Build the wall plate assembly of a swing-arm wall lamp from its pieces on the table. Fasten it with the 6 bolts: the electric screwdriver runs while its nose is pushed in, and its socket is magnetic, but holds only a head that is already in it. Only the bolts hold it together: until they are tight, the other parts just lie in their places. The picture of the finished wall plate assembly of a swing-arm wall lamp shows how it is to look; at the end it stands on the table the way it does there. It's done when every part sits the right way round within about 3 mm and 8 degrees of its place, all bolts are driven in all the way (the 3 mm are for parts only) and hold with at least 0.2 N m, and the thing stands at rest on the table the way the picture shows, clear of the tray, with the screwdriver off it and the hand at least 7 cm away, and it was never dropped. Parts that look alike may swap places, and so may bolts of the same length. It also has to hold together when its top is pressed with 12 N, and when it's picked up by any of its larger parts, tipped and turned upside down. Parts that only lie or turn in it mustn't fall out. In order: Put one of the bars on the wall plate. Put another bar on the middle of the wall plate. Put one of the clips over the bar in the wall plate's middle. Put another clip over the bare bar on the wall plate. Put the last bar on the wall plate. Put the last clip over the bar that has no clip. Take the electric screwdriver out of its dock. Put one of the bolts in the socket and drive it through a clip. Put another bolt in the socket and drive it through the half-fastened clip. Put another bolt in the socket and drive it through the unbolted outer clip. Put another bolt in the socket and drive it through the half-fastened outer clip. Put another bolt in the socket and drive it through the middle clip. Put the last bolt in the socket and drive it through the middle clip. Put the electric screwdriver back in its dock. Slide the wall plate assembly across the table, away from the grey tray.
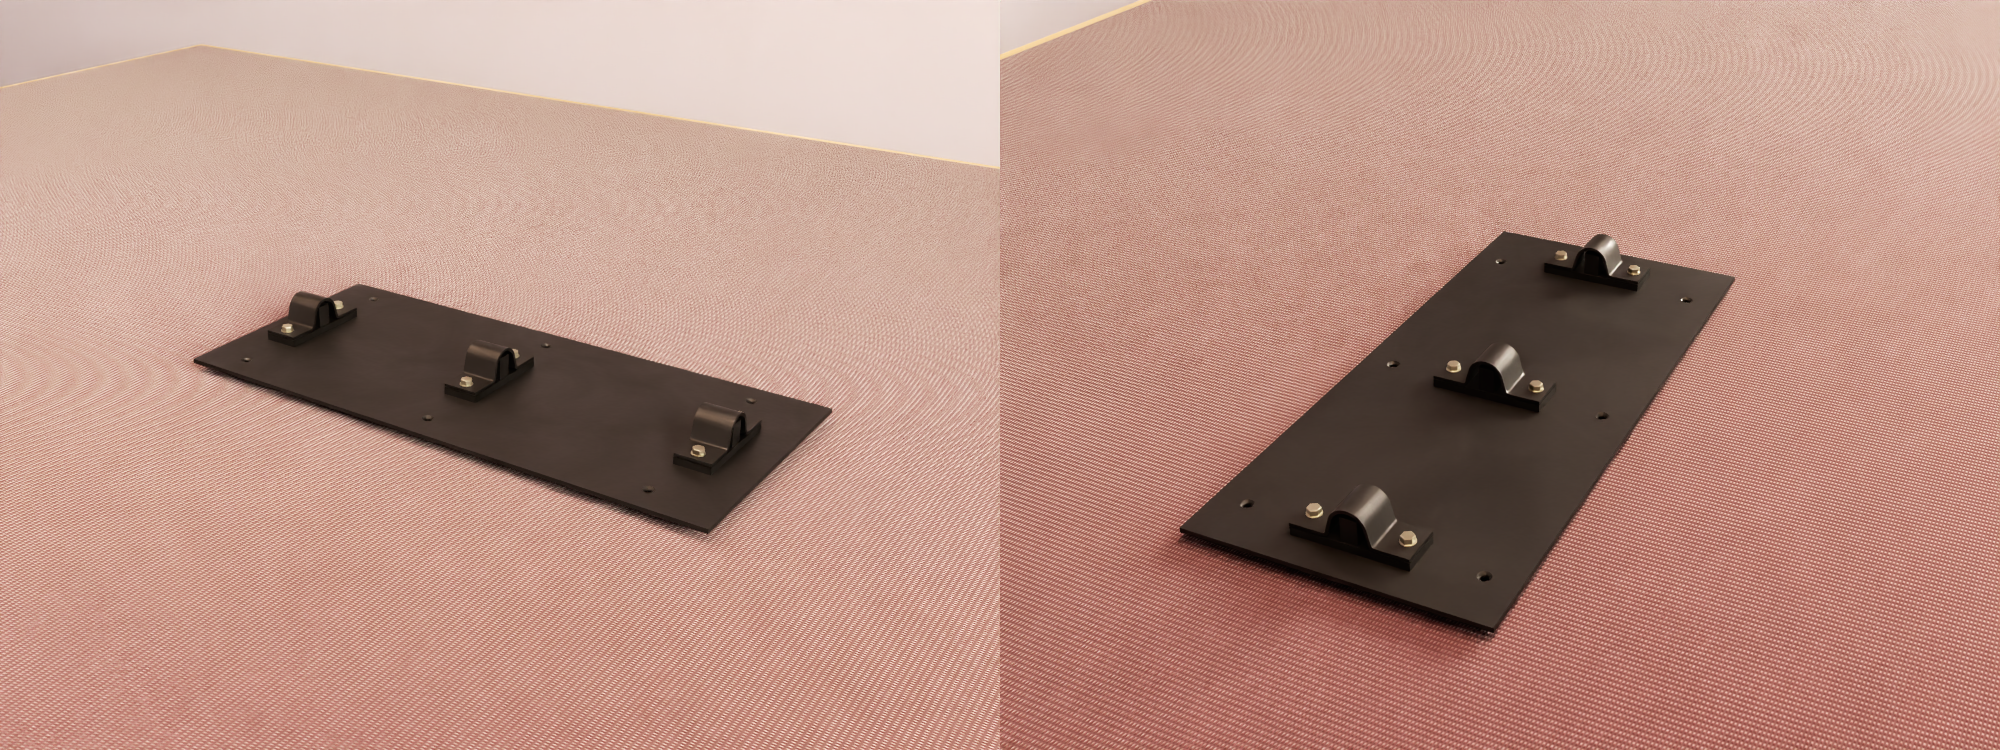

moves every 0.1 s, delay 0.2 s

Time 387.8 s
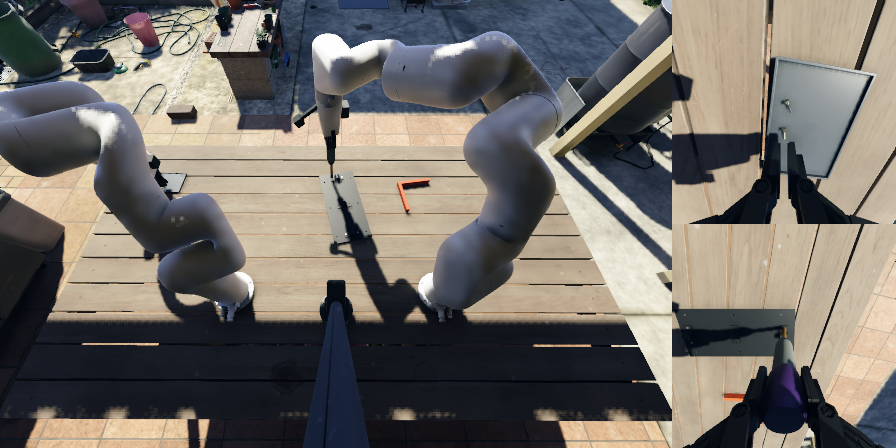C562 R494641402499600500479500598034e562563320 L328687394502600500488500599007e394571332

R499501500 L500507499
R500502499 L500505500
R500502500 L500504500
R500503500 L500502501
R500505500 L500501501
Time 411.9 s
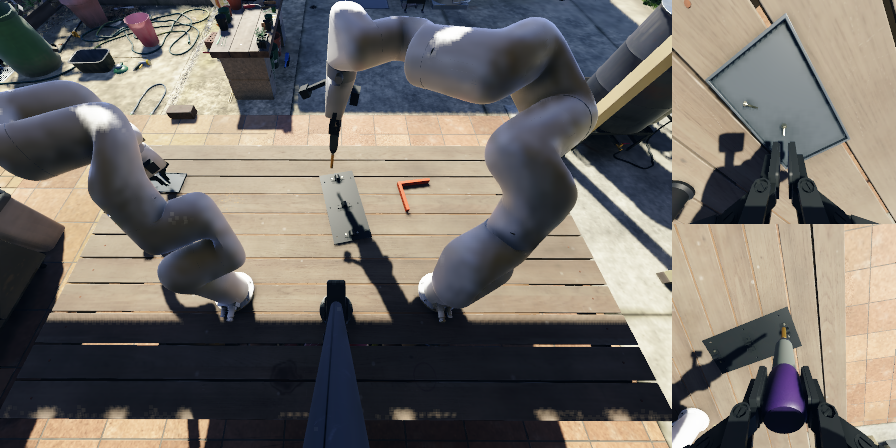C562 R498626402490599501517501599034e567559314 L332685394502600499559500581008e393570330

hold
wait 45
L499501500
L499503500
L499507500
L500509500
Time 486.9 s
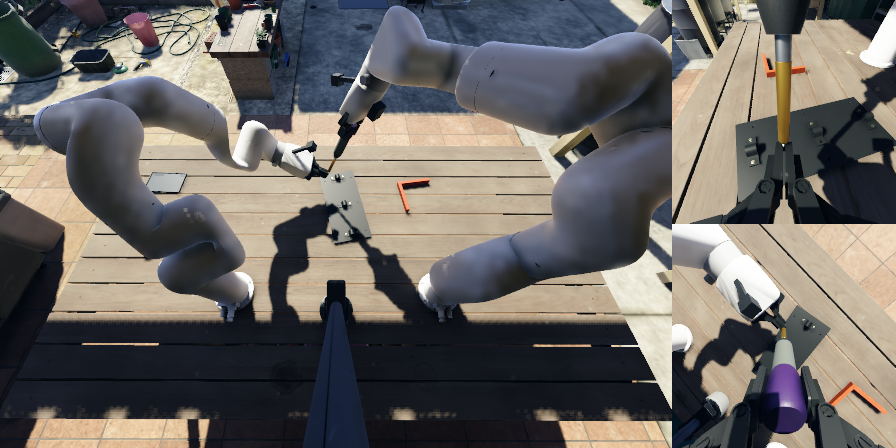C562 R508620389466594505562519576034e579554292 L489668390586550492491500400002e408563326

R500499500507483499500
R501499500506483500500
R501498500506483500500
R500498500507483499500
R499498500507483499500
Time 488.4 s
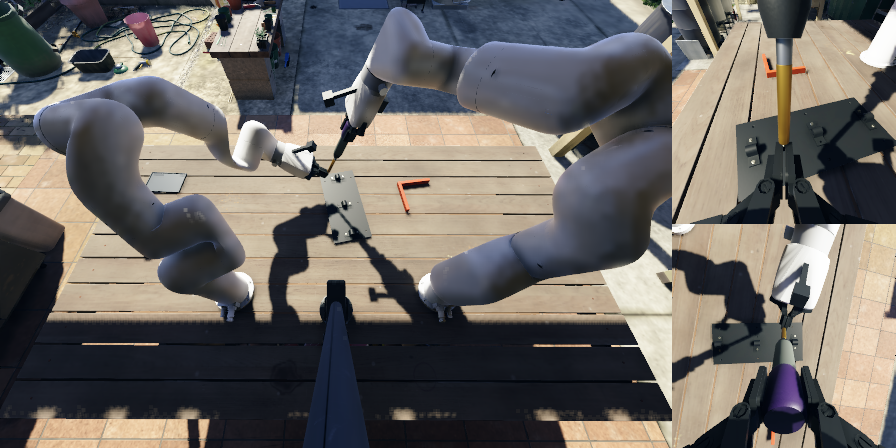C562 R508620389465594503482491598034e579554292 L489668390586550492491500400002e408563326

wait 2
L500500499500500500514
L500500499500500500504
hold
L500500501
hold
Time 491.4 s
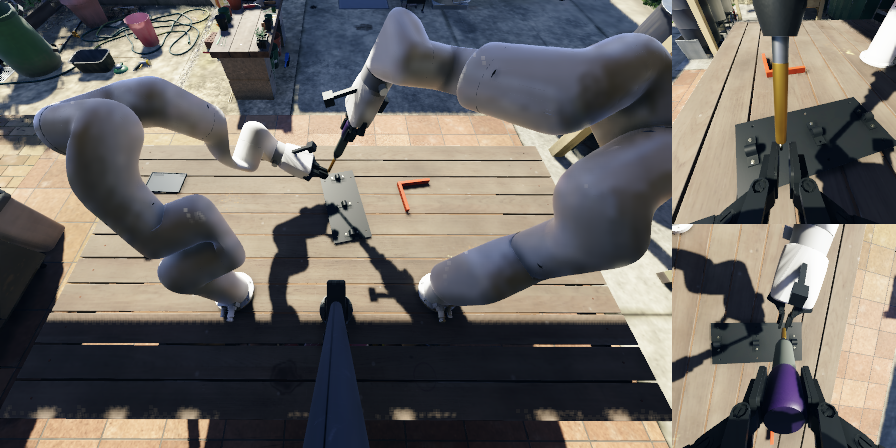C562 R508620389465594503482490598034e579554292 L488668390586550492491500400010e408563326

R501495498500500499500 L489501502
R499498494500500496500 L485501502
R496502488499500494500 L482502502
R493509480499500490500 L481503503
R491515475499500487500 L480504504500501501500
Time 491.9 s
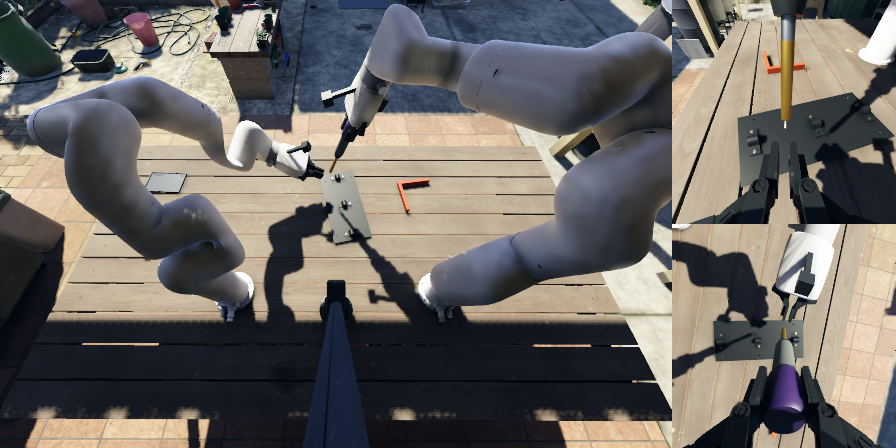C562 R507620386470595503482492598034e579554291 L482669391586550492491500400010e407563325

R488519471499499486500 L480504506501502503500
R490520475499500486500 L479505508501502505500
R491521480499500489500 L478505511501502506500
R493519485499499493500 L478505512501503508500
R497518492499500496500 L479505512501504509500
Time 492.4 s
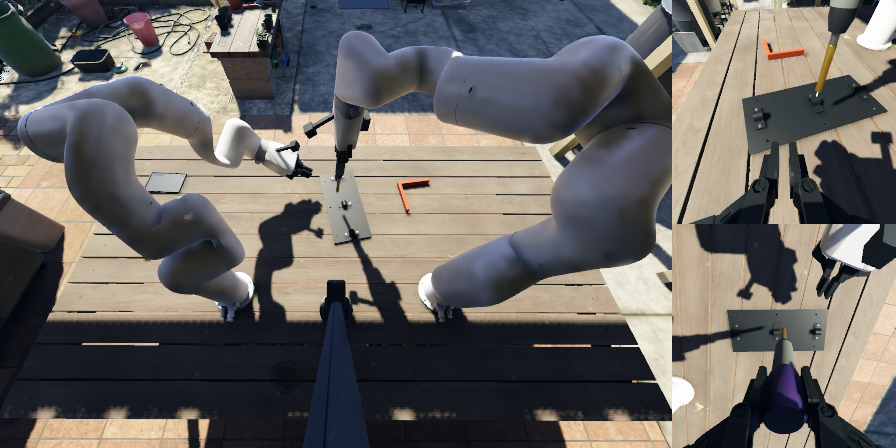C562 R502631372496600501480498598034e576554293 L469672396582557490488500401010e404564326

R497515496 L481504512501503508500
R499513499 L485504509500503506500
R500509500 L490503506500502504500
R500504500 L493503503500501503500
hold
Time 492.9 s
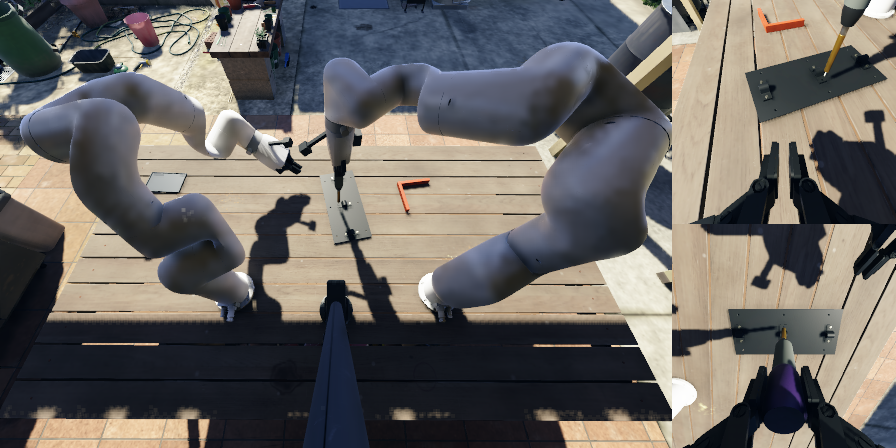C562 R501638371498600500480499598034e575554295 L461674400574566487483500401010e404565328

L500500500
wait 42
R500500500
R500501500
R501503500
R501503500
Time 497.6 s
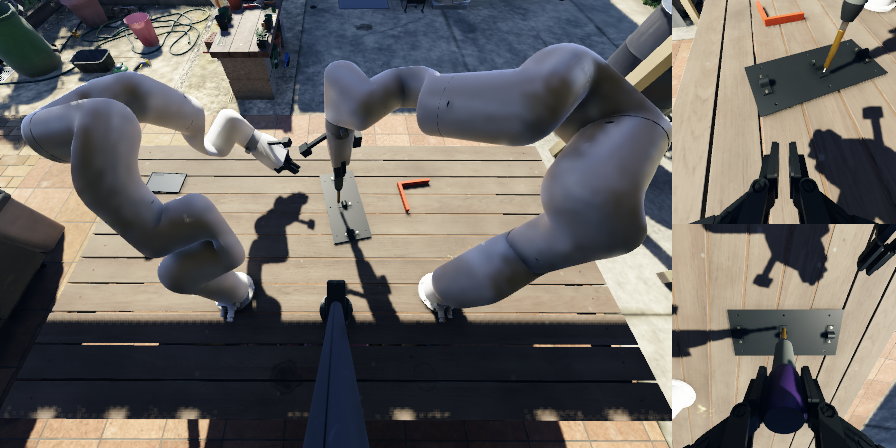C562 R501639371498600500480499598034e575554295 L461674401573567487483500402010e404565328

R500503500
R500502500
R500502500
R500501500
R500501500
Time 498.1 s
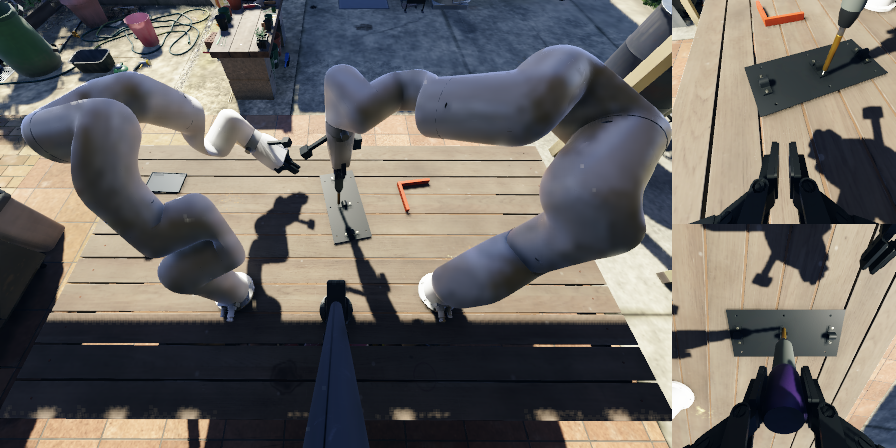C562 R501641370498600500480499598034e575554295 L461674401573567487483500402010e404565328

hold
hold
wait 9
L504500500
R500500499 L509502499
R500501500 L521504496
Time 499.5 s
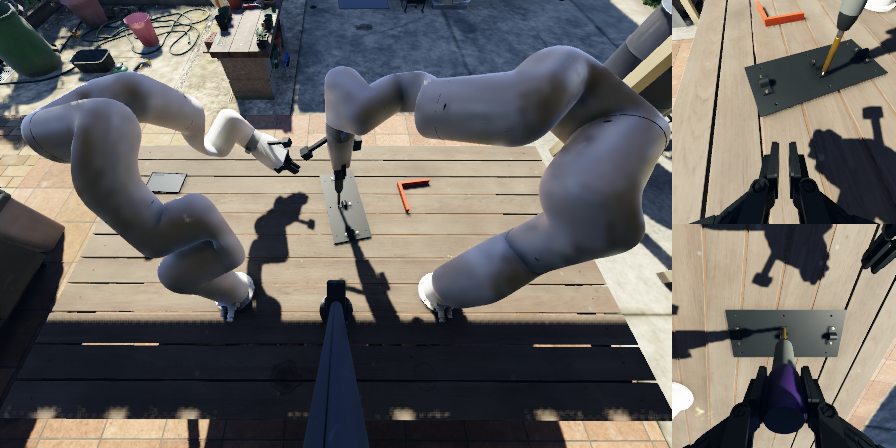C562 R501641371498600500480499598034e574554295 L461674401573567487483500402010e404565328

R499502500 L530506494
R500503500 L538507492
R500504500 L539508492
R501506499 L542507492
R501507499 L543507493
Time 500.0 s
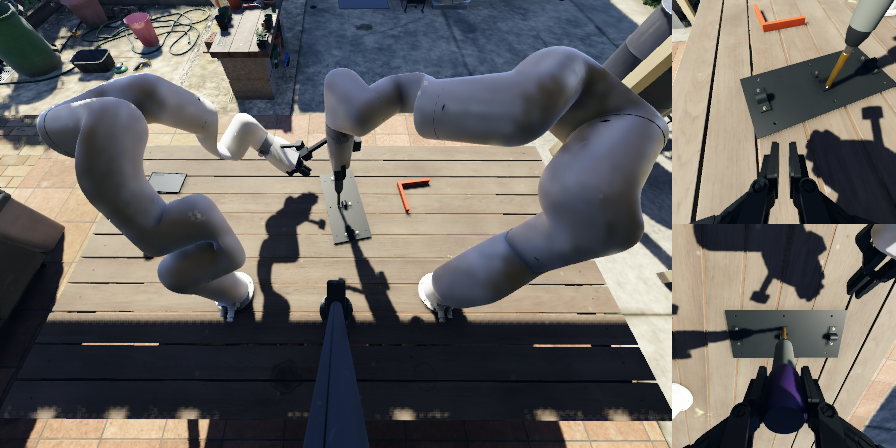C562 R501642371498600500480499598034e574554296 L478678398573567486482499402010e408567331

R501507499 L538508494501500500500
R501507499 L533508494
L525510496
L519511497
R501505499 L513511498
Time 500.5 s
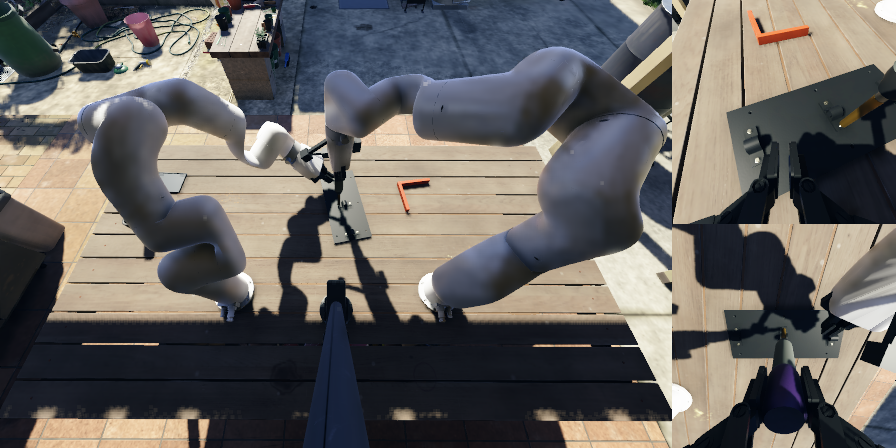C562 R501643371498600500480499598034e574554296 L496681394573567486482500402010e413571338

L512509498
L508508498
R501506499 L504506500
L501504500
L500503499
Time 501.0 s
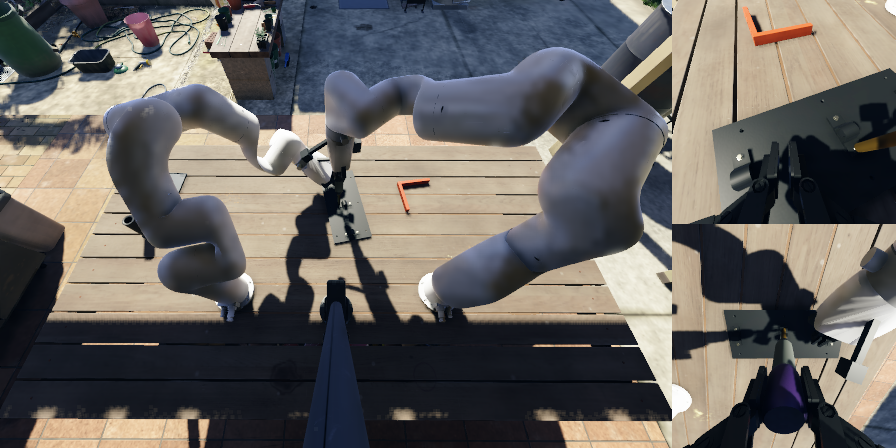C562 R501643370498600501480499598034e574554296 L502687393573567487482500402010e414574342

R502506499
L499502500
L500502500
R501506499 L500502500
L500503499
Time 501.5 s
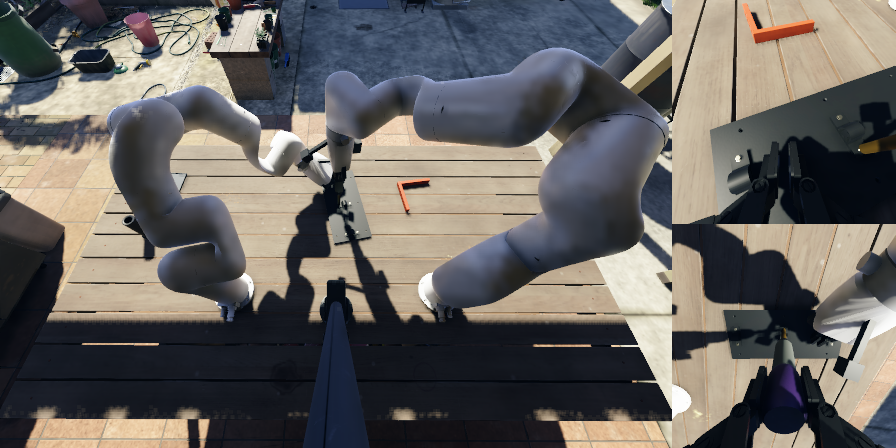C562 R501643370498600501480499598034e574554295 L503688393573567487482500402010e414575342

R501507499 L499504499
L499505499
L498505499
L498506498
hold
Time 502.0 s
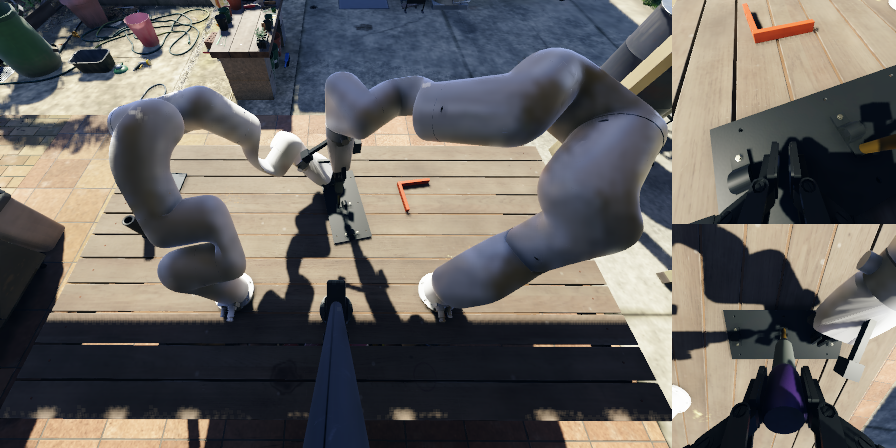C562 R501644371498600501480499598034e574554296 L503688393574566487482500402010e414575343

hold
hold
hold
hold
hold
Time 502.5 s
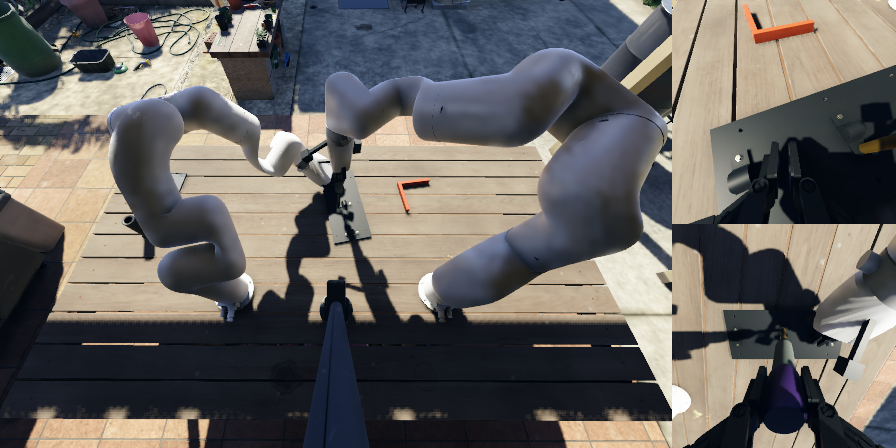C562 R501644371498600501480499598034e574554296 L503688393574566487482501402010e414575343

R501506499
hold
R501506499
hold
R501506499
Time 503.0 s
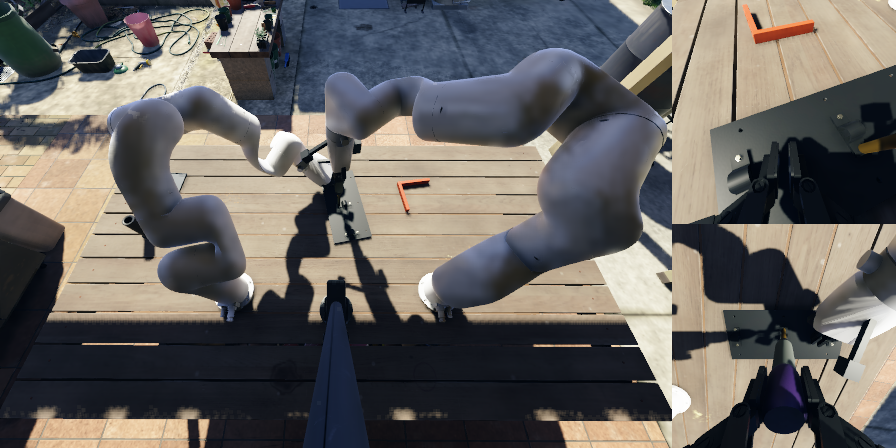C562 R501644371498600501480499598034e574554296 L503688393574566487482501402010e414575343

hold
hold
R501506499
hold
R501506500
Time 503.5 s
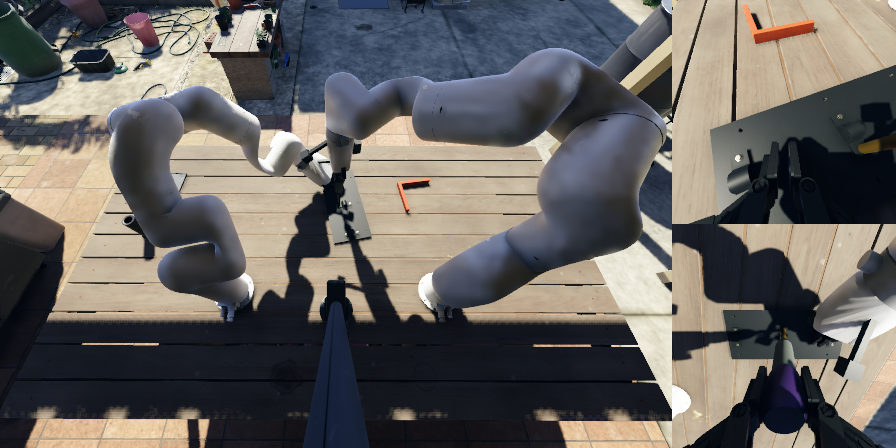C562 R501644371498600501480499598034e574554296 L503688393574566487482501402010e414575343

hold
R501506499
hold
hold
hold
